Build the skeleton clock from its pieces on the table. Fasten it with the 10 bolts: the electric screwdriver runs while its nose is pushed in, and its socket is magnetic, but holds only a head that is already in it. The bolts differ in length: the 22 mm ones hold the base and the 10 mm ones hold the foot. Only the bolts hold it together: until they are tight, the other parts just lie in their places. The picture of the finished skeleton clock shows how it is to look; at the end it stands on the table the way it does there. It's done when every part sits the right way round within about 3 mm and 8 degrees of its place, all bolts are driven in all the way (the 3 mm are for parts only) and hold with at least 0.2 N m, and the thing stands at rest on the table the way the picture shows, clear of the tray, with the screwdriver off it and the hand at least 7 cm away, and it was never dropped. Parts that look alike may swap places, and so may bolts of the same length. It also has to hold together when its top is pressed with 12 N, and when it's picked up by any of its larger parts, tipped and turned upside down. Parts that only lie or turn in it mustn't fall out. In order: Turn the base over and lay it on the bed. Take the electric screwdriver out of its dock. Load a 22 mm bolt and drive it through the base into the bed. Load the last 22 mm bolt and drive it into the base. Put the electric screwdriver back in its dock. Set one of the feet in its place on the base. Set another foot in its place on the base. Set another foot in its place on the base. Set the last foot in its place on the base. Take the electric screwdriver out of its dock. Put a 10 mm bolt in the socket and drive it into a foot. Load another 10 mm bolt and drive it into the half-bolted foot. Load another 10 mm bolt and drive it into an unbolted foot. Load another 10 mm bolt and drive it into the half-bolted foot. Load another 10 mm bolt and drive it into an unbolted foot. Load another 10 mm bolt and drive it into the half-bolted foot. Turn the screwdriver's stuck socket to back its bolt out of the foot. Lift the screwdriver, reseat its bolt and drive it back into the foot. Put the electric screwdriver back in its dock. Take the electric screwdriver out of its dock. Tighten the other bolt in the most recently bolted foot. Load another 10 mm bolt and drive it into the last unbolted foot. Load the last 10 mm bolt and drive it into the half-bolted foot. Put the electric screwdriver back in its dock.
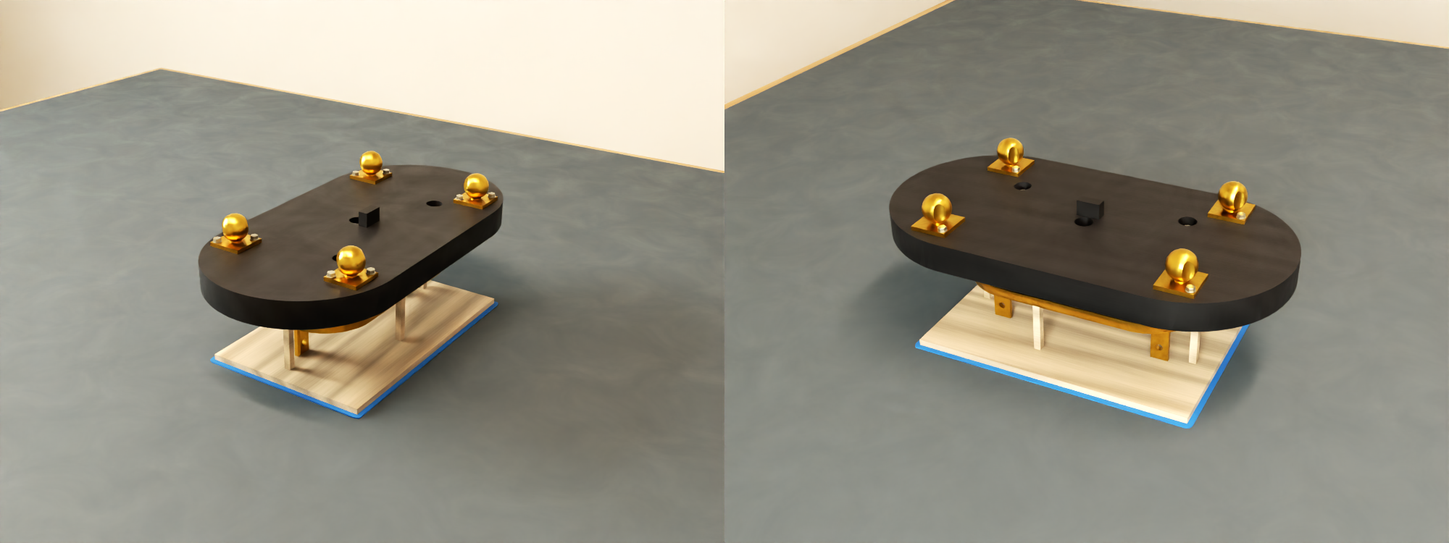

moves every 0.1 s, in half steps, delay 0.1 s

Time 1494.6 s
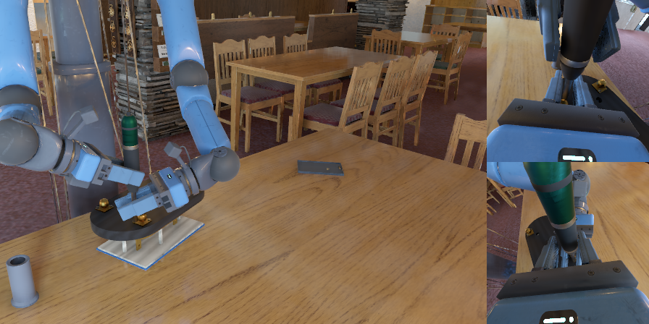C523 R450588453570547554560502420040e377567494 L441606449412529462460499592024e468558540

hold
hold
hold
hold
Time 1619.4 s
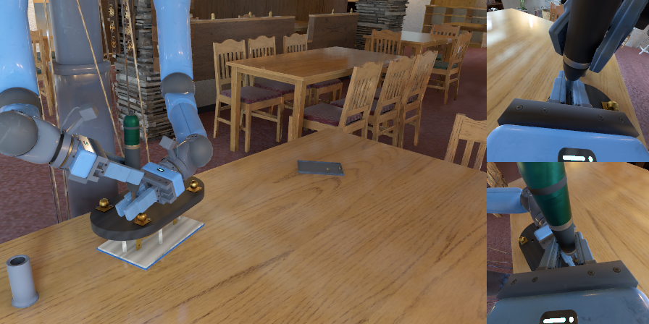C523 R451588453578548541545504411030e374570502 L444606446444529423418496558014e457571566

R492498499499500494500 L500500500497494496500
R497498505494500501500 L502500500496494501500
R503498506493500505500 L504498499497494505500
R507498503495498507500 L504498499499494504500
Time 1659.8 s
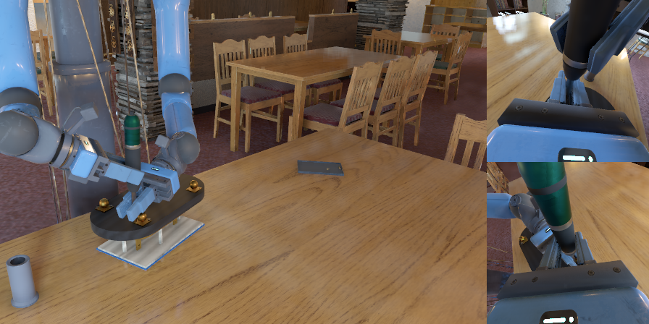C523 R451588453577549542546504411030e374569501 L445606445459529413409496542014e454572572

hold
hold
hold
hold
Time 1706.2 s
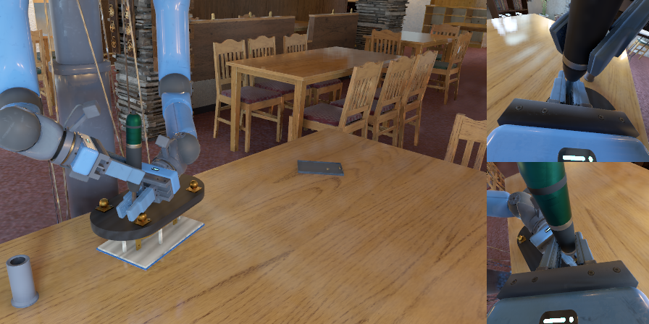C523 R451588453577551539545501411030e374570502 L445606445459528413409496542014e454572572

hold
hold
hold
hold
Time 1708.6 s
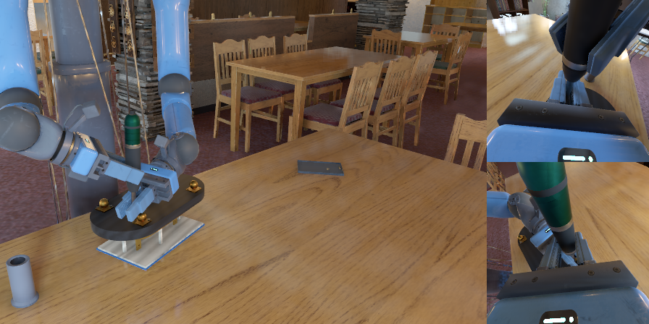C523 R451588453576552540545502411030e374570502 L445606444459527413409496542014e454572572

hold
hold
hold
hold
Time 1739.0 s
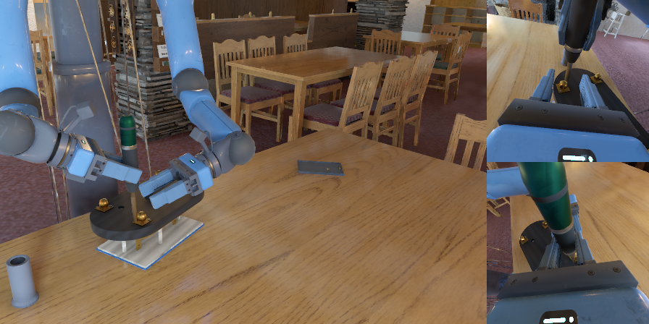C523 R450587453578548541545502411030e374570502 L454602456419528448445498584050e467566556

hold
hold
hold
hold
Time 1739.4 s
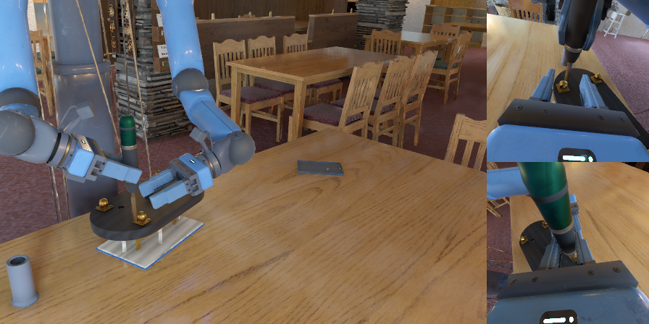C523 R450587453578548541545503411029e374570502 L454602456419528448445498584050e467566556

hold
hold
hold
hold
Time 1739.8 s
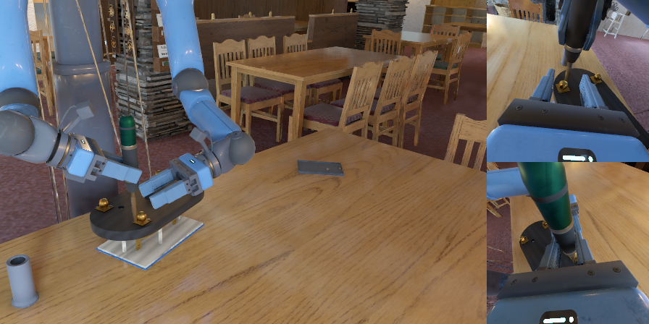C523 R450587453578547541546503411029e374570502 L454602456419528448445498584050e467566556

hold
hold
hold
hold
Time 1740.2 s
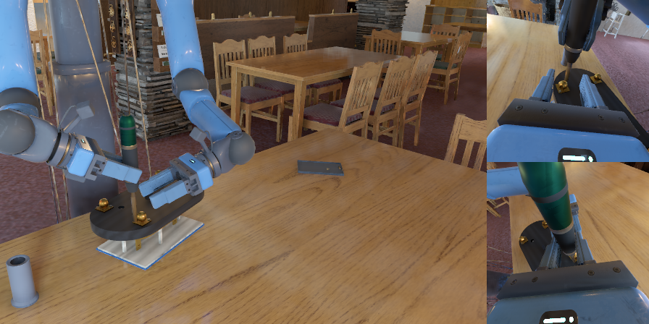C523 R450587453578548541545502411029e374570502 L454602456419528448445498584050e467566556

hold
hold
hold
hold
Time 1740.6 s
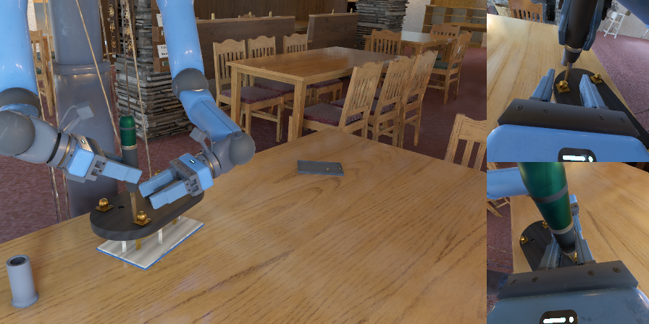C523 R450587453578548541546503411030e374570501 L454602456419528448445498584050e467566556

hold
hold
hold
hold
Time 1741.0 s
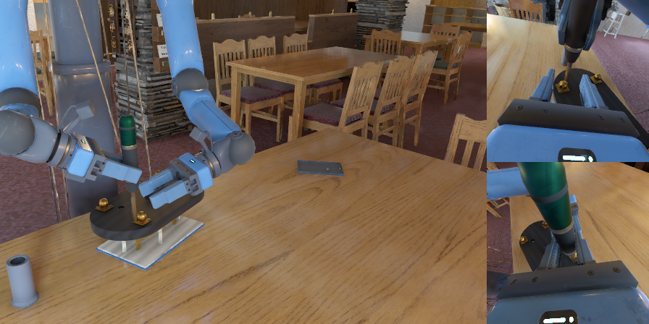C523 R450587453578548541546502411030e374570502 L454602456419528448445498584050e467566556

hold
hold
hold
hold
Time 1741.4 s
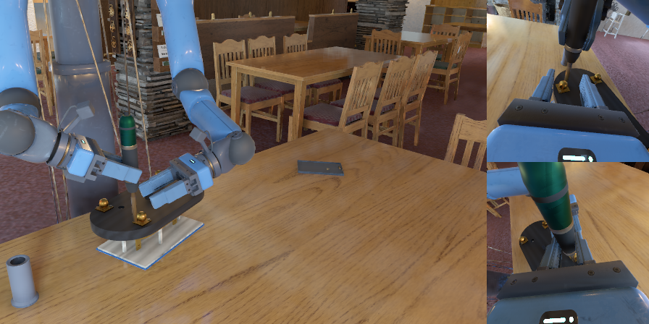C523 R450587453578548541546502411029e374570502 L454602456419528448445498584050e467566556

hold
hold
R503500504
R502498502
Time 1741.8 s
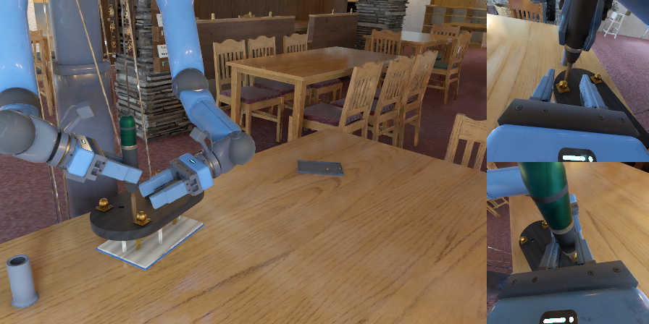C523 R450587453578548540545502411029e374570502 L454602456419528448445498584050e467566556

R500498502
R500496500
hold
hold
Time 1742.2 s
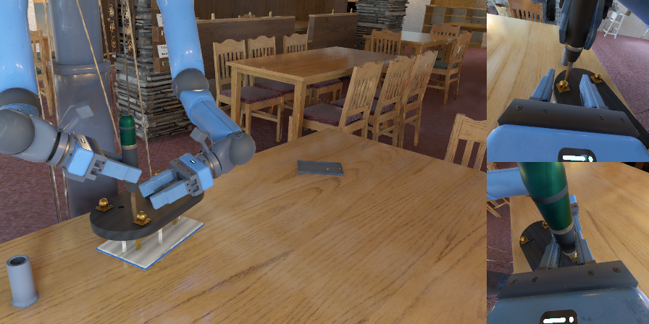C523 R450587452578548541545503411029e374570502 L454602456419528448445498584050e467566556

hold
R500498502492500501500
R500496502
hold
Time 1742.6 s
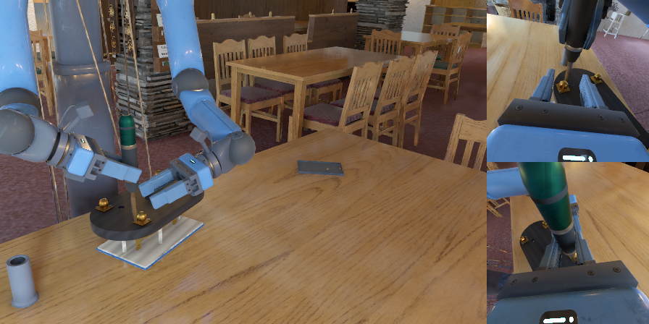C523 R450587452578548541546503411029e374570501 L454602456419528448445498584050e467566556

hold
hold
hold
hold
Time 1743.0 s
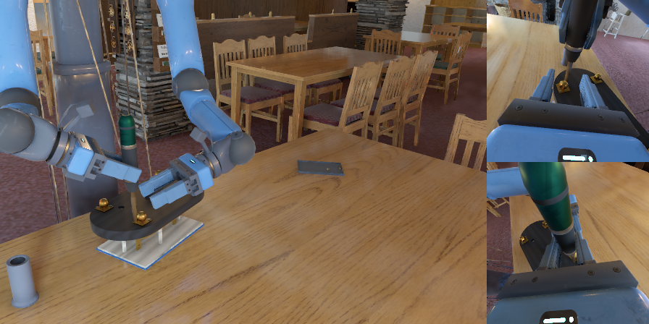C523 R450587452578548541545503411029e374570502 L454602456419528448445498584050e467566556

hold
hold
hold
hold
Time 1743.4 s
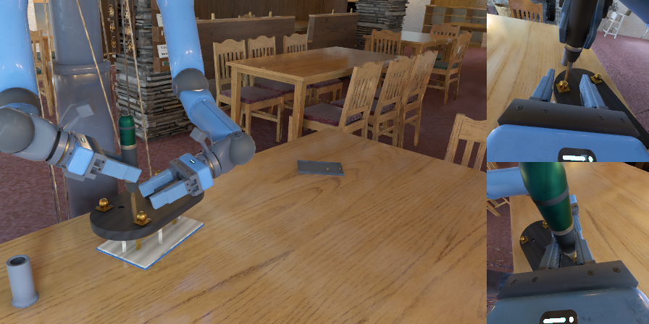C523 R450587452577548541545503411029e374570502 L454602456419528448445498584050e467566556

hold
hold
hold
hold
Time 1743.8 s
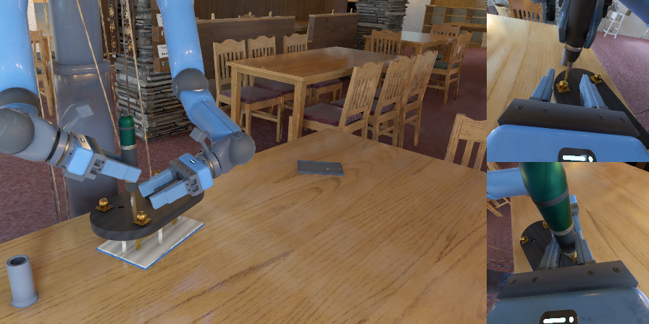C523 R450586452577548542546503411029e374570501 L454602456419528448445498584050e467566556

hold
hold
hold
hold
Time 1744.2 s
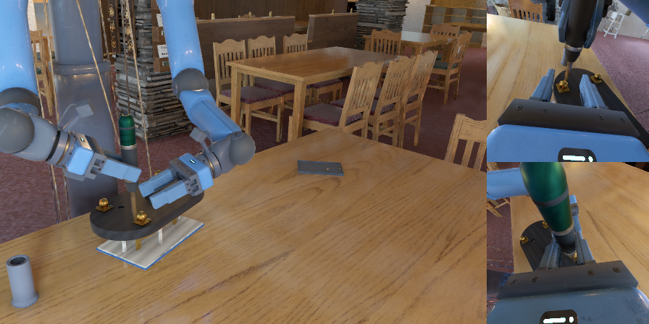C523 R450586452577548541546503411029e374570501 L454602456419528448445498584050e467566556

hold
hold
R502502502
hold
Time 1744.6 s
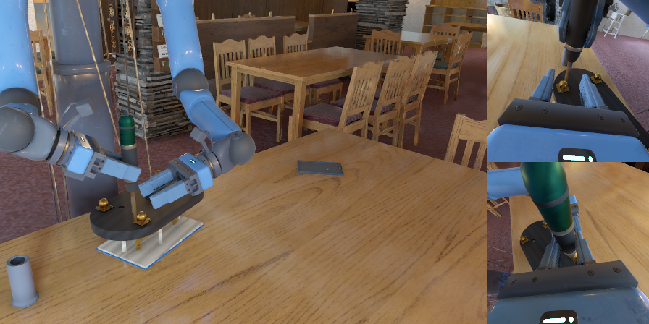C523 R450586452578548541545502411029e374570502 L454602456419528448445498584050e467566556

hold
L500500500500500500489
L497502496500504500500
L491502493502512500476
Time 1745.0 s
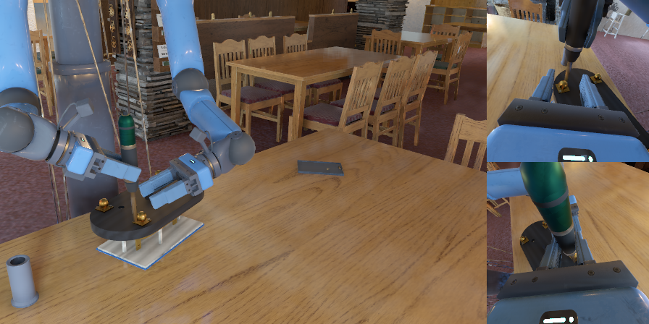C523 R450586452577548541546503411029e374570501 L454602456419528448446498584050e467566556

L485502492502518500500
L482504491504520497474
R500502502 L480504491504518497500
R502502502 L481504493502512500500
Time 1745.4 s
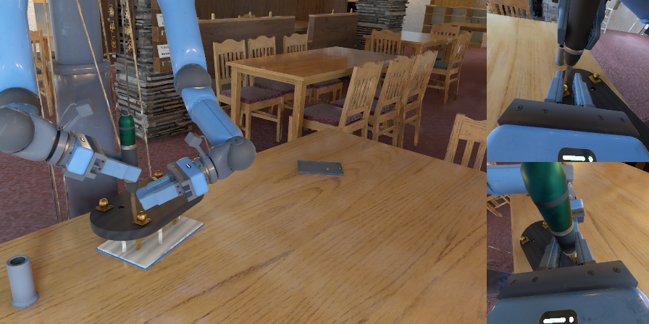C523 R450586452577548541546503411029e374570501 L450603453414530460457497590022e470562548

L483506495
L485504494500502500500
L483506495
R500502502 L483506495
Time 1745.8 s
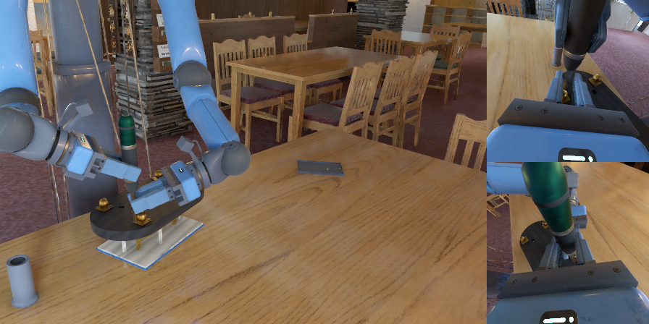C523 R450586452578548541545502411029e374570502 L446604452412530463461497592022e470559543

L485506494
L485504494
L483504495
L483504495
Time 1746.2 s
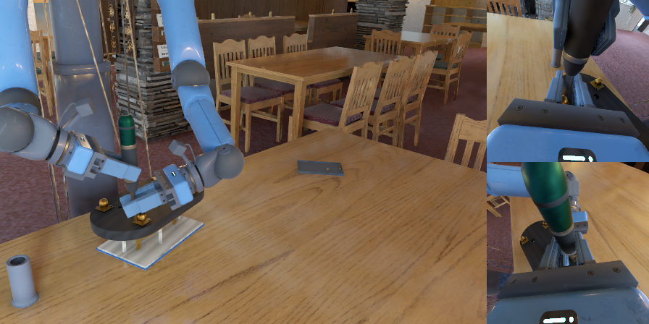C523 R450586452578548541545502411029e374570502 L443605450412530463461497592022e469558541

L489504496
R502502502
hold
L500498502500500500478
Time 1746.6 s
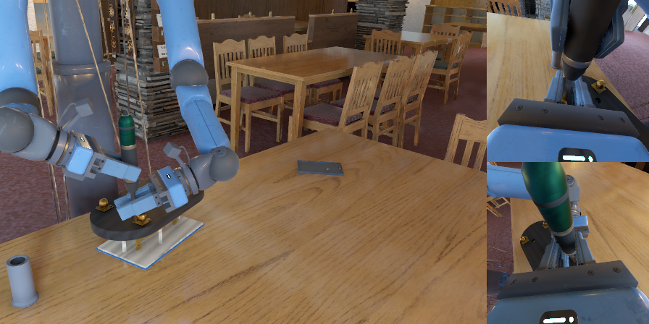C523 R450586452578548541546502411029e374570501 L441606449412530463461496592022e468558540

hold
hold
hold
hold
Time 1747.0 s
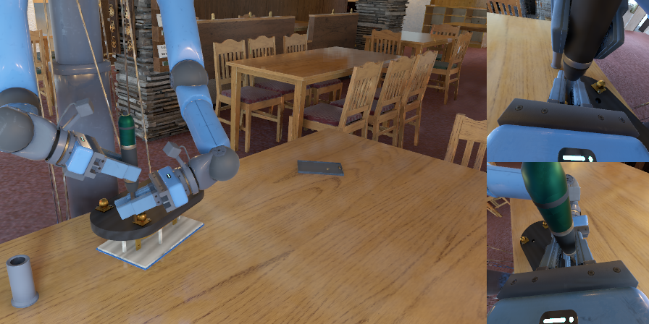C523 R450586452577548541546503411030e374570501 L441606449412530463460497592014e468558540

hold
hold
hold
hold
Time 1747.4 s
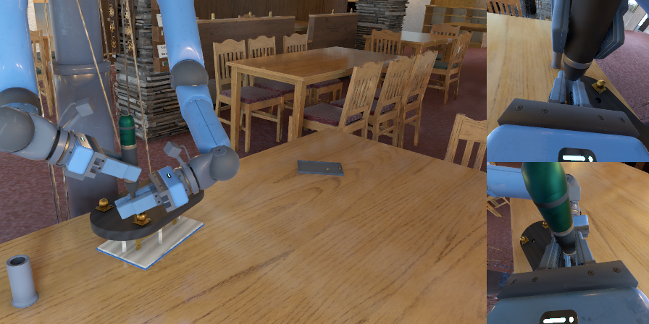C523 R450586452578548541545503411029e374570501 L441606449412530463460497592014e468558540

hold
hold
hold
hold
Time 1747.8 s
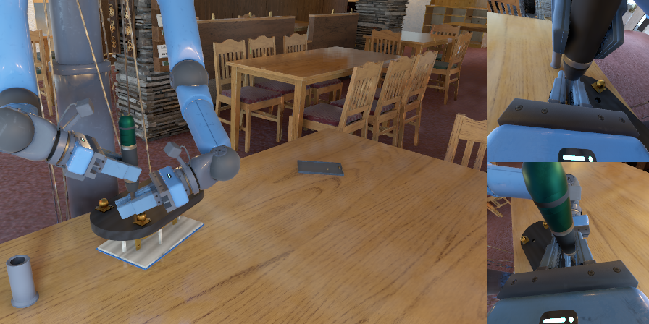C523 R450586452577548541546503411029e374569501 L441606449412530464461496592014e468558540

hold
hold
hold
hold
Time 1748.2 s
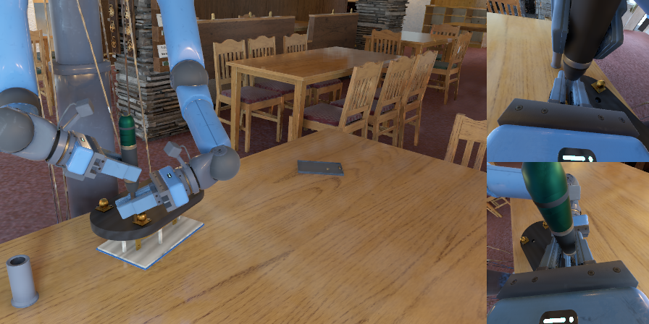C523 R450586452578548541545503411029e374570501 L441606449412530463461497592014e468558540

R500504502492500501515
R502504500494500501508
hold
hold
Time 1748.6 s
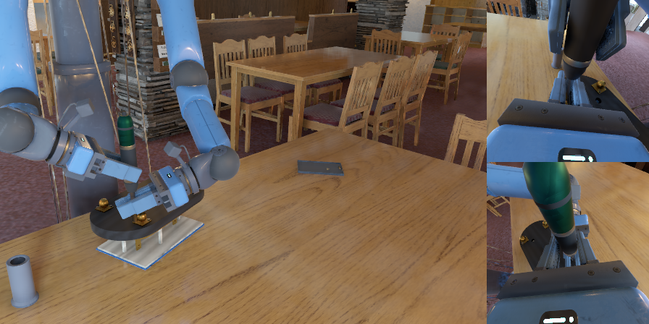C523 R450586452577548541546502411038e374570501 L441606449412530463460496592014e468558541

hold
hold
hold
R498500502502500500500
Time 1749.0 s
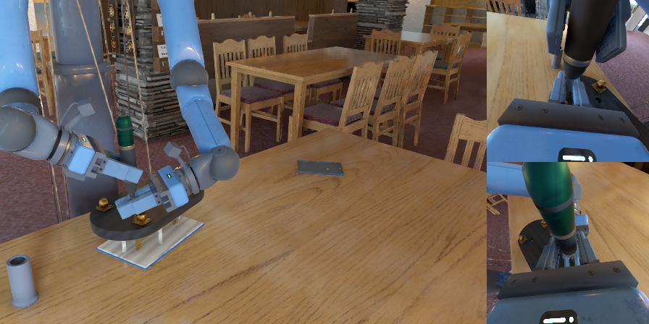C523 R450587452577549540546500411037e374570502 L441606449412530463460496592014e468558540

R500502502504500497500
R500502500506502497500
R498504498508502497500
hold
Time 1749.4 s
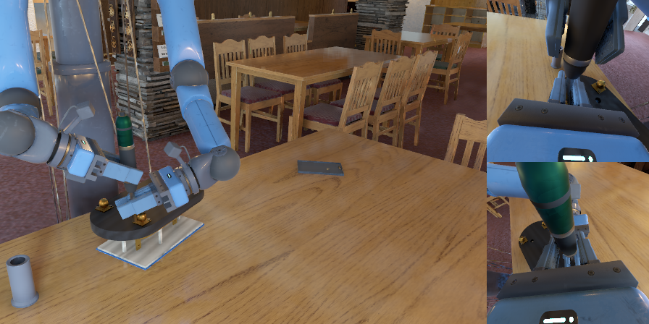C523 R450587452578547541545503411037e374570502 L441606449412530463460496592014e468558540

hold
R498500502500500500463
hold
hold
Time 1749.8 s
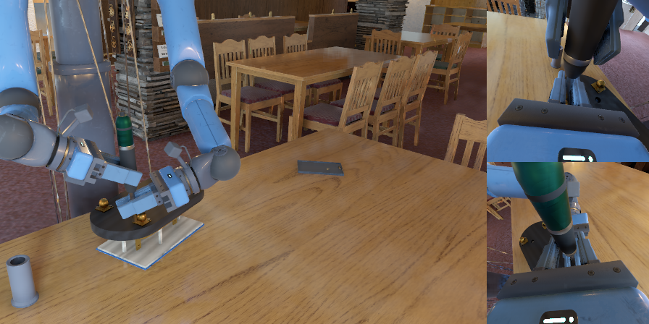C523 R450588452579546541545504411037e373570501 L441606449412531463460496592014e468558540

R500498500
R500498500
hold
hold
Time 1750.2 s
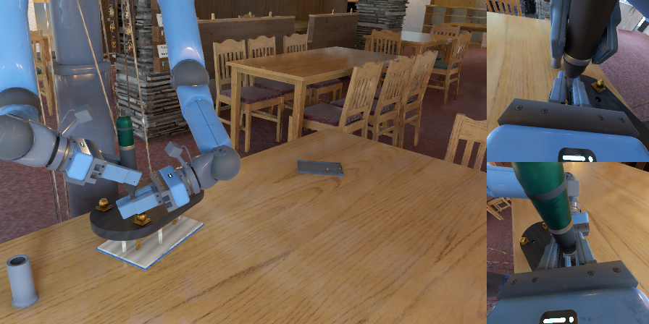C523 R450588452578546542545505411031e373570501 L442606449412530463461496592014e468558540

hold
hold
hold
hold
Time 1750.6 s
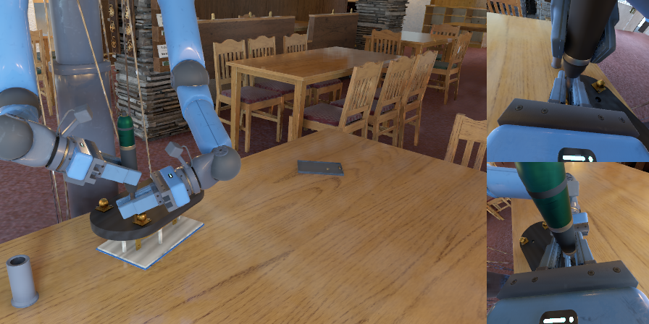C523 R450588452579545542545504411030e373570501 L442606449412530463460496592014e468558541

hold
hold
hold
R500500502498498500500
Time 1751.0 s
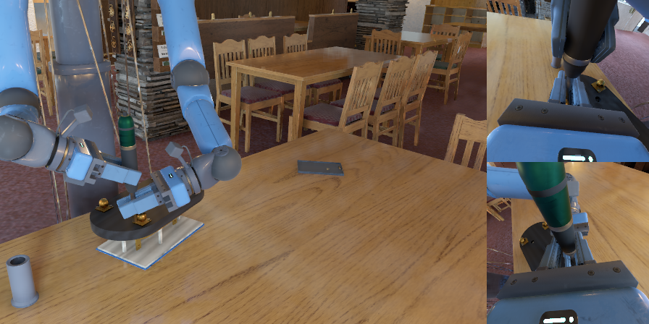C523 R450588452579545542545504411029e373570501 L442606449412530464461496592014e468558540

R500498502
hold
hold
hold
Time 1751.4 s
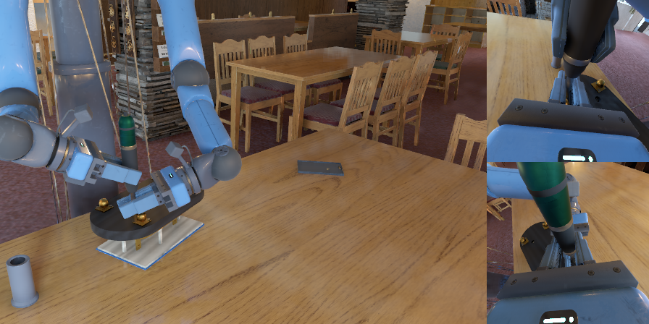C523 R450588452579545542545504411030e373570501 L442606449412530463460496592014e468558540

hold
hold
hold
hold
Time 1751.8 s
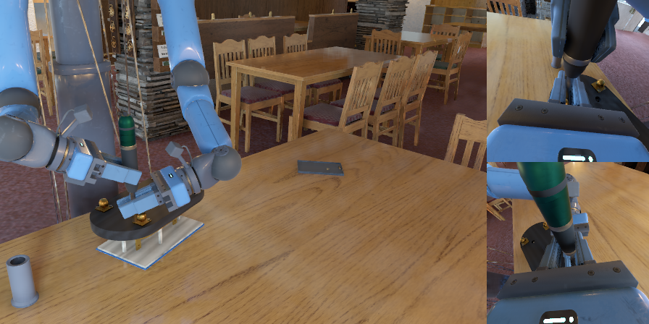C523 R450588452579545542546504411030e373570501 L442606450412530463460496592014e468558541

hold
hold
hold
hold
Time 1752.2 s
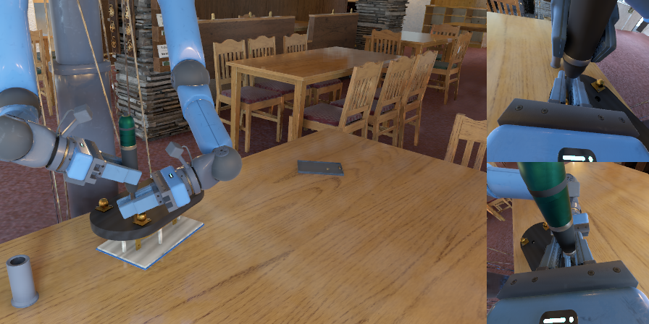C523 R450588452579544542545505411029e373570501 L442606450412530464461495592014e468557540

R498500502
L492502501
hold
hold
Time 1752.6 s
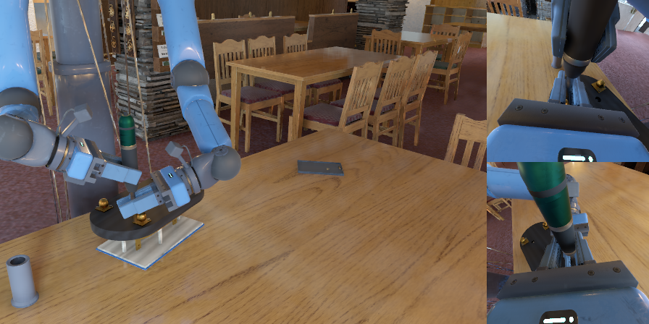C523 R450587452579545542545504411029e373570501 L442606450412530462459497591014e468558541

hold
hold
hold
hold
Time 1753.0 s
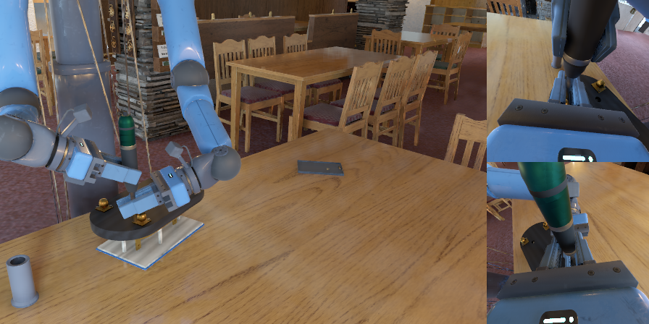C523 R450587452579545542545504411029e373570501 L442606450412530463460496592014e468558541

hold
hold
hold
hold
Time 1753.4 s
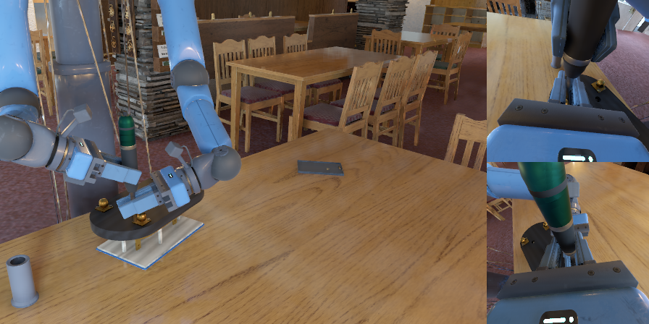C523 R450587452579545542545504411029e373570501 L442606450412530463460496592014e468558540

hold
hold
hold
hold
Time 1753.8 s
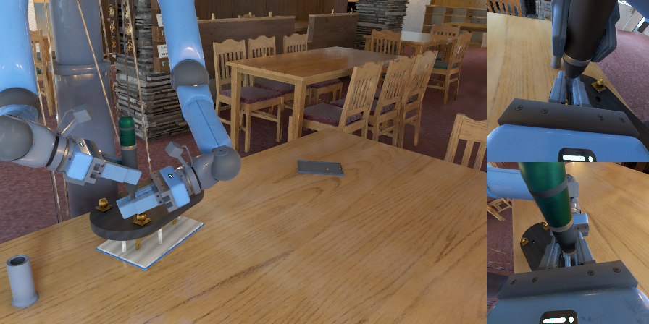C523 R450587452579545542545504411029e373570501 L442606450412530463460496592014e468558540

hold
hold
hold
hold
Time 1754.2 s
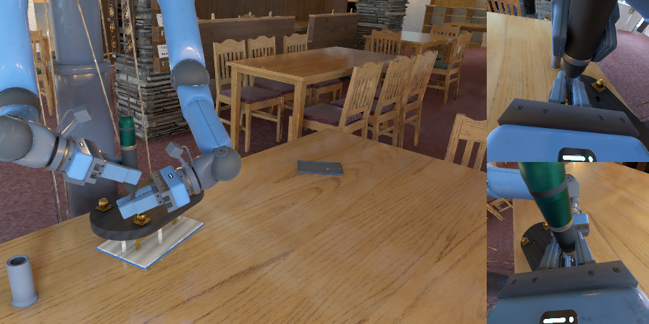C523 R450587452579545543546505411029e374569501 L442606450412530464461496592014e468558540

hold
hold
hold
hold
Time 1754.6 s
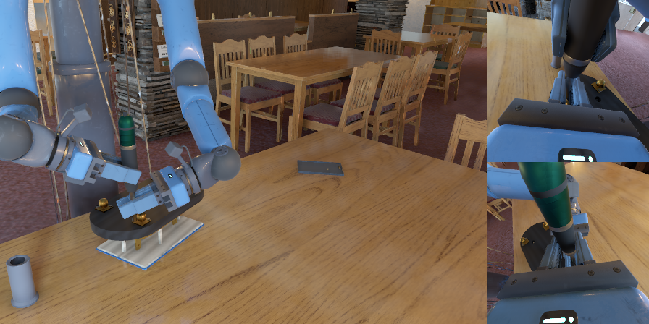C523 R450587452579545542545504411029e373570501 L442606450412530463460496592014e468558540

hold
hold
hold
hold
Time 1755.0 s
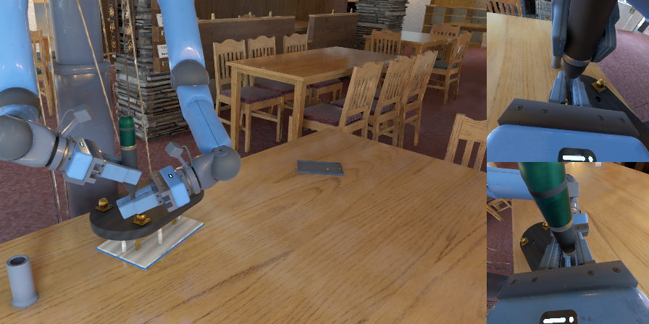C523 R450587452579545542545504411029e373570501 L442606450412530463460496592014e468558540

hold
R500502500
hold
hold
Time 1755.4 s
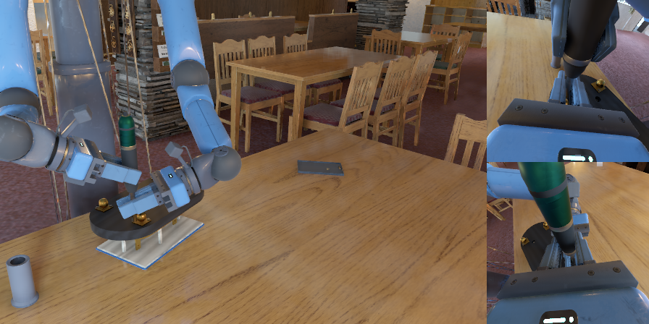C523 R450587452579545543546505411029e374569501 L442606450412530464461496592014e468558540

hold
R500500500 L494502501498500498514
R502496500 L494502501500502500505
R502496500 L494500501500500500500
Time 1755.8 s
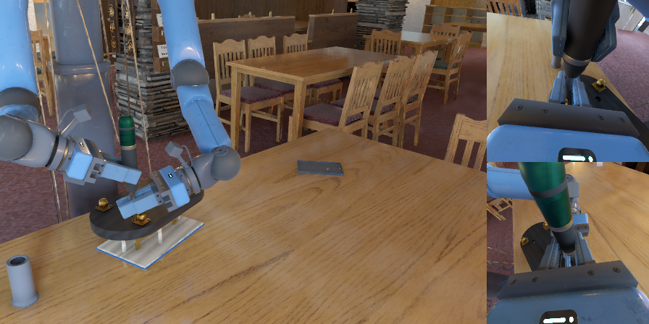C523 R450587452579545542545504411029e373570501 L442606450412530463460496592014e468558540

hold
L496500501
hold
R500496500496500501500
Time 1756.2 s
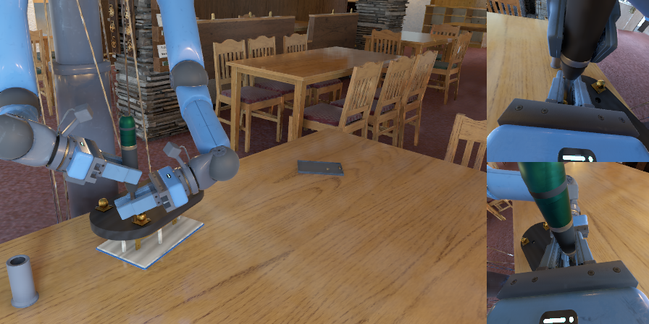C523 R450587452578545543546505411029e374569501 L441606450412530463460496592019e468558541

hold
L500498502500500500481
R500496500496500499500
hold
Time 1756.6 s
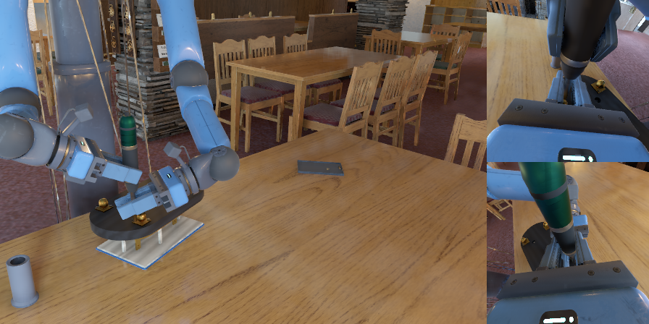C523 R450587452578546543546504411029e374569501 L441606450412530463460496592019e468558541

R500498500496500501500 L498500502
hold
hold
hold
